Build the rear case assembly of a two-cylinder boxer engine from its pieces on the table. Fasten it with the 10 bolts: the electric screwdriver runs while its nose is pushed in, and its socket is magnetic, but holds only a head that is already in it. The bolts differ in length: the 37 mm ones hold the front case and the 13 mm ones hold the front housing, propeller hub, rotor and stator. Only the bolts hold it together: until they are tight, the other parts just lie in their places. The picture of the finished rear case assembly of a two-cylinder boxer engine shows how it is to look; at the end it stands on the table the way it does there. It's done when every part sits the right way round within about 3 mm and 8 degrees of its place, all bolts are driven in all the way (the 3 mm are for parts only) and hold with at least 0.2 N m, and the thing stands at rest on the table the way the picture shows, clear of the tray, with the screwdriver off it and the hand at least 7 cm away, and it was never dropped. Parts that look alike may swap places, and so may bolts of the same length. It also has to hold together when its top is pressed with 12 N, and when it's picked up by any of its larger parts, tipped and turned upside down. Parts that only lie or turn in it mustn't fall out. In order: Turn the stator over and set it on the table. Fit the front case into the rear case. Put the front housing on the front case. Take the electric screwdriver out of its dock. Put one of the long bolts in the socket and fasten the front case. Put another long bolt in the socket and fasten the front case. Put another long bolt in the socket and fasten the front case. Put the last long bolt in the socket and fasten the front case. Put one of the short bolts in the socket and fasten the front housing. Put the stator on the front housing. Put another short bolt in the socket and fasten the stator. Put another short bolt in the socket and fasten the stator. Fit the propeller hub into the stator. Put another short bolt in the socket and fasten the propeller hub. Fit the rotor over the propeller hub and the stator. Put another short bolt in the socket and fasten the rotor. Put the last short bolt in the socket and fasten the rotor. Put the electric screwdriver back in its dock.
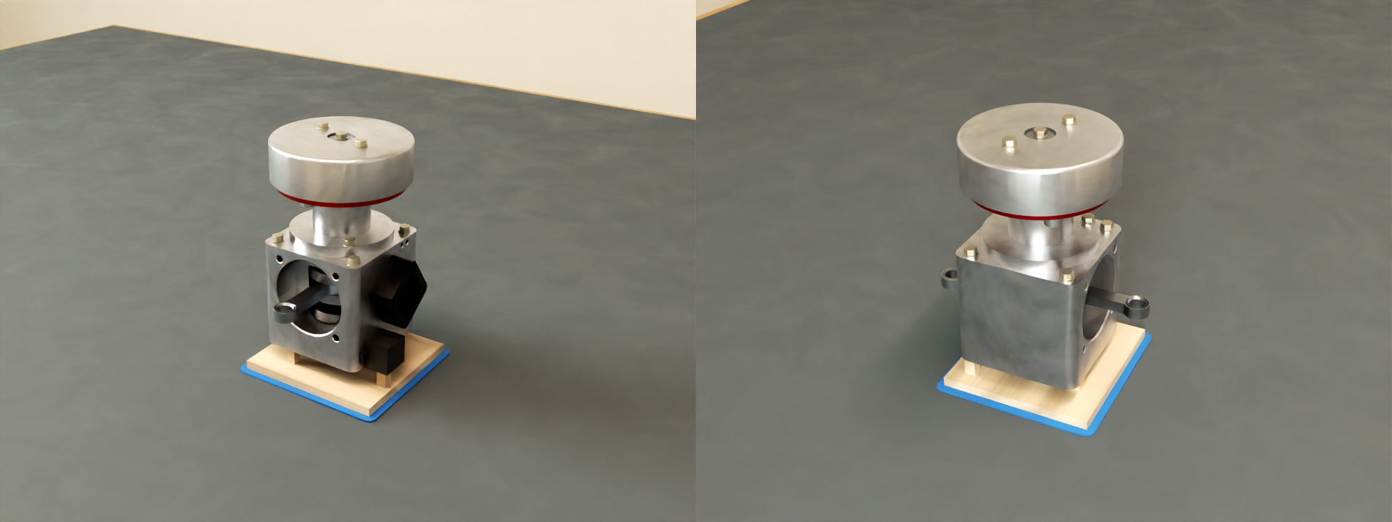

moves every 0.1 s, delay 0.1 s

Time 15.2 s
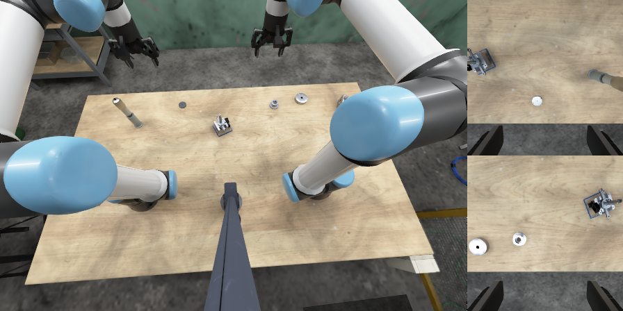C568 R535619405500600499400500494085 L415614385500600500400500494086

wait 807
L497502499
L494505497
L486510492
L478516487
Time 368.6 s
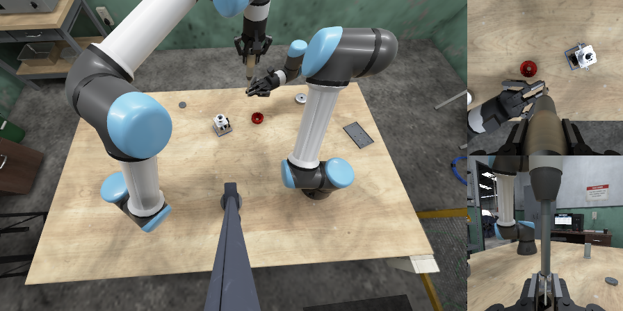C568 R519661396415497448448501585014 L517616396500600501400500494038

R504500502
R508501505
R513501508
R519502508500500499500 L498499498
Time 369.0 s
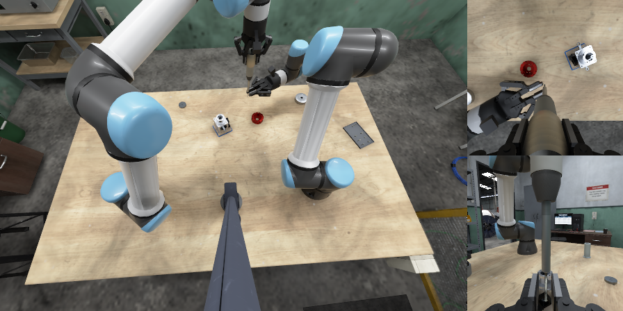C568 R520661397415497448448501585014 L517616396500600501400500494038

R525504506502500497500 L494500495
R531506503504500494500 L486501490
R538508499505501491500 L478502483
R542509495506501489503 L472502477
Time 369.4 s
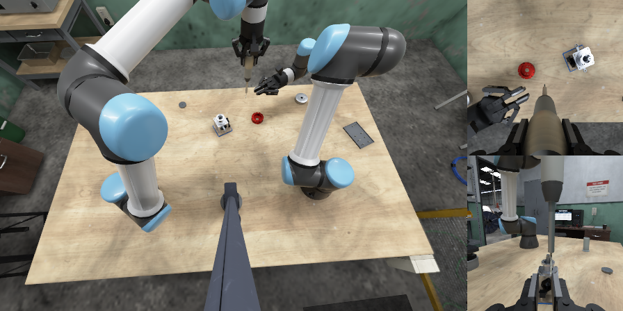C568 R531663400414502448448501586014 L513617393500600500400500494038

R544510493507500487503 L468502474
R544511492508500486503 L466501473
R545511492508500486496 L466500472
R546511493508500486500 L466503472
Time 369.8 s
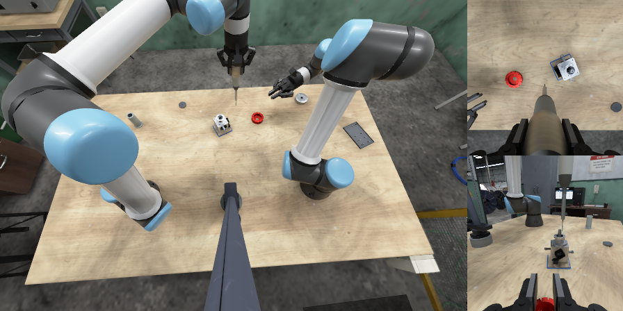C568 R551667397416521451450501586017 L500619382500600501400500494038

R544511493508500486500 L467508474
R543510492507499486500 L471514477
R545510492507499486500 L475519479
R546511493508500486500 L481522484
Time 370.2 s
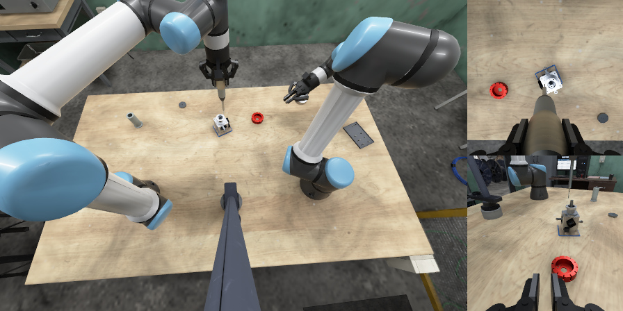C568 R570672394422542455451502587013 L486623371501600501400501494038

R546511493508500486503 L488521490
R544510493507500486503 L494516495
R544510493507500486494 L497510498
R545511492508499487500 L499504500
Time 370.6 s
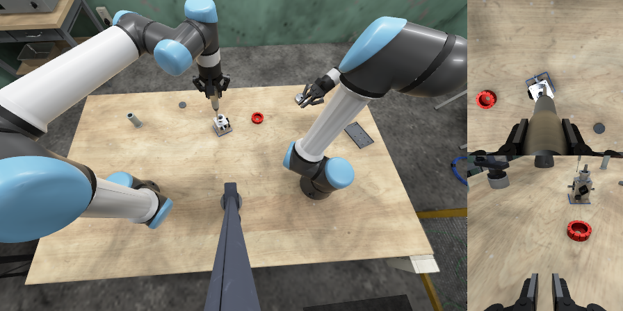C568 R591677391431562461452502588016 L480632366500600500400500494038

R547511492508499486500 L500501500
R546511492507500486500
R545510491507500486500
R546510492508500486500
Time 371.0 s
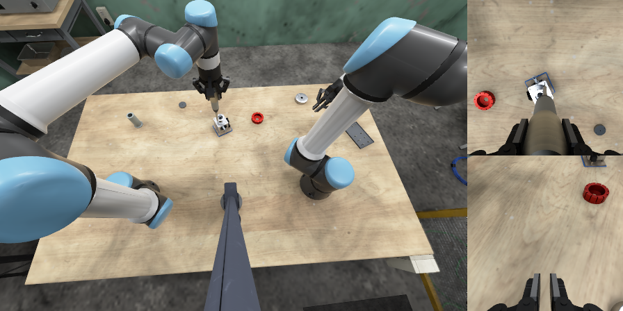C568 R611682387444577469452501588010 L479634366500600500400500494038

R546510492508500486500
R546510492507500486503
R547510493507500486503
R546510493507500486497
